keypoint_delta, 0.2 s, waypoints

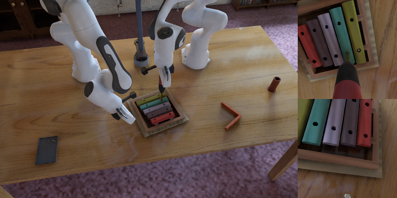R -97 1038 762, 58 81 10, 50 -26 -83, 2. L 71 921 906, 1 100 1, -17 -1 99, 35. Camera 1137, 0 77 64, 100 0 0

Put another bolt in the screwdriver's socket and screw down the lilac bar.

R542511518522483502511489506 L500504502502500488499500508
